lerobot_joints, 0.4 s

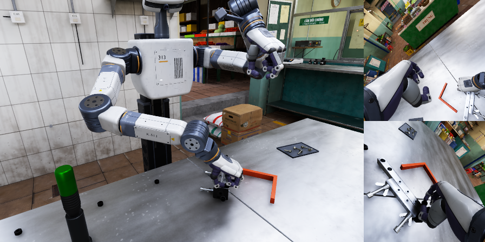R joints 64 31 -76 76 84 -50 -27, 619 -78 30, 0 -1 -100, 44 90 -1, 4, tips 17 33 106, 19 61 107, 6 44 67, -10 41 60, -22 40 54. L joints 84 8 -50 81 41 -106 50, 637 15 369, 0 0 -100, -100 0 0, 14, tips 17 -26 107, 17 -68 108, 6 -43 74, -10 -40 66, -21 -39 59. Torso joints 658. Camera 1041 -486 474, -81 48 -35, 51 86 -2
{"right_j1.pos": 63.6, "right_j2.pos": 30.7, "right_j3.pos": -76.5, "right_j4.pos": 75.5, "right_j5.pos": 84.1, "right_j6.pos": -50.1, "right_j7.pos": -27.0, "right_grip.pos": 4, "right_thumb_x.pos": 17.0, "right_thumb_y.pos": 33.0, "right_thumb_z.pos": 106.4, "right_index_x.pos": 18.6, "right_index_y.pos": 60.8, "right_index_z.pos": 107.5, "right_middle_x.pos": 6.3, "right_middle_y.pos": 43.8, "right_middle_z.pos": 66.5, "right_ring_x.pos": -9.7, "right_ring_y.pos": 41.1, "right_ring_z.pos": 59.9, "right_little_x.pos": -21.6, "right_little_y.pos": 40.3, "right_little_z.pos": 54.3, "left_j1.pos": 84.3, "left_j2.pos": 8.2, "left_j3.pos": -50.4, "left_j4.pos": 80.7, "left_j5.pos": 40.9, "left_j6.pos": -106.3, "left_j7.pos": 49.5, "left_grip.pos": 15, "left_thumb_x.pos": 16.9, "left_thumb_y.pos": -26.0, "left_thumb_z.pos": 106.6, "left_index_x.pos": 17.1, "left_index_y.pos": -67.6, "left_index_z.pos": 108.2, "left_middle_x.pos": 6.0, "left_middle_y.pos": -43.3, "left_middle_z.pos": 73.9, "left_ring_x.pos": -9.9, "left_ring_y.pos": -39.9, "left_ring_z.pos": 65.8, "left_little_x.pos": -21.4, "left_little_y.pos": -39.2, "left_little_z.pos": 59.5, "t1.pos": 657.6}

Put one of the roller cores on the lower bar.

{"right_j1.pos": 62.2, "right_j2.pos": 32.0, "right_j3.pos": -77.2, "right_j4.pos": 79.9, "right_j5.pos": 81.3, "right_j6.pos": -48.8, "right_j7.pos": -23.2, "right_grip.pos": 0, "right_thumb_x.pos": 17.2, "right_thumb_y.pos": 35.3, "right_thumb_z.pos": 105.8, "right_index_x.pos": 19.0, "right_index_y.pos": 58.0, "right_index_z.pos": 106.4, "right_middle_x.pos": 6.3, "right_middle_y.pos": 43.8, "right_middle_z.pos": 66.5, "right_ring_x.pos": -9.8, "right_ring_y.pos": 41.0, "right_ring_z.pos": 60.0, "right_little_x.pos": -20.9, "right_little_y.pos": 40.2, "right_little_z.pos": 54.5, "left_j1.pos": 84.3, "left_j2.pos": 8.2, "left_j3.pos": -50.5, "left_j4.pos": 80.6, "left_j5.pos": 40.9, "left_j6.pos": -106.2, "left_j7.pos": 49.5, "left_grip.pos": 15, "left_thumb_x.pos": 16.8, "left_thumb_y.pos": -25.8, "left_thumb_z.pos": 106.7, "left_index_x.pos": 16.9, "left_index_y.pos": -67.6, "left_index_z.pos": 108.1, "left_middle_x.pos": 5.9, "left_middle_y.pos": -42.9, "left_middle_z.pos": 73.6, "left_ring_x.pos": -9.9, "left_ring_y.pos": -39.9, "left_ring_z.pos": 65.8, "left_little_x.pos": -21.2, "left_little_y.pos": -39.2, "left_little_z.pos": 59.6, "t1.pos": 657.6}
